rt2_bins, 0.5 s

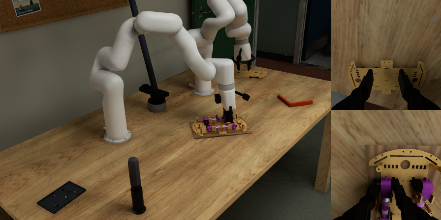R 394 88 42, 4 7 -100, 76 -64 -2, 36. L 143 635 84, 10 3 -99, -95 -30 -10, 54. Camera 1227 -1187 815, -63 64 -44, 73 68 -6

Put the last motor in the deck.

0 128 128 128 128 128 128 112 128 128 128 128 128 128 100
